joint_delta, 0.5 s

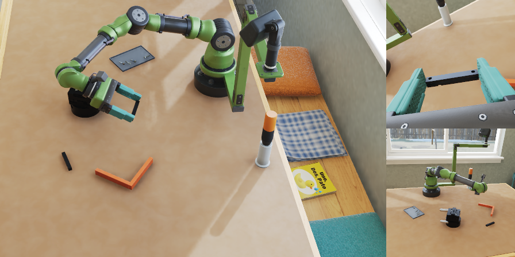R joints -2 70 63 56 -52 138 25, 323 305 181, -87 23 -44, 31 94 -12, 74. Camera 364 1585 1354, -13 -70 -70, -99 14 4

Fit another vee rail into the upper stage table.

R739493509651773226683490
